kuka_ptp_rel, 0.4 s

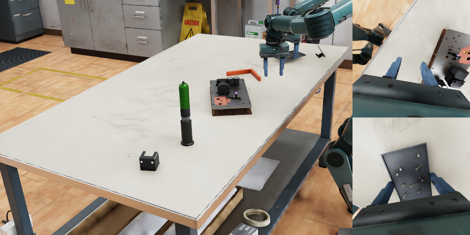R joints 71 41 -97 83 -103 69 -12, 494 -236 34, 0 -1 -100, 84 -54 1, 96. L joints 63 74 -78 118 -104 81 -16, 368 328 132, -1 0 -100, 87 49 -1, 50. Torso joints 423. Base. Camera -250 2011 776, 50 -76 -42, -85 -52 -7

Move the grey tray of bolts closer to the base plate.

R: PTP_REL {A1 0.21, A2 -3.94, A3 -1.86, A4 6.96, A5 -3.20, A6 1.14, A7 11.61}
R: GRIP(85.8)
L: PTP_REL {A1 0.06, A2 0.03, A3 0.04, A4 0.07, A5 0.06, A6 0.09, A7 0.03}
